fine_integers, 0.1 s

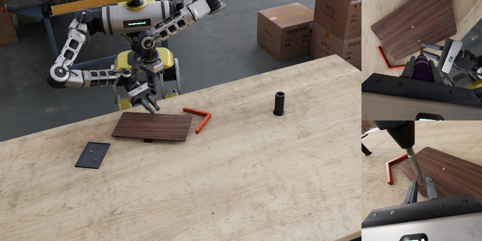R 346 36 49, 68 57 -45, 64 -77 0, 22. L 354 42 170, -1 1 -100, -81 -58 0, 33. Base. Camera 1942 86 1139, -81 3 -59, 9 99 -7
34592,3617,4912,-22612,-8213,-13922,2178,35421,4227,17036,-27929,14309,156,3336,0,0,0

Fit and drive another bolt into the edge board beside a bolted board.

34616,3636,4067,-23051,-8367,-13392,2178,35420,4229,16336,-27936,14308,132,1531,-2,4,2
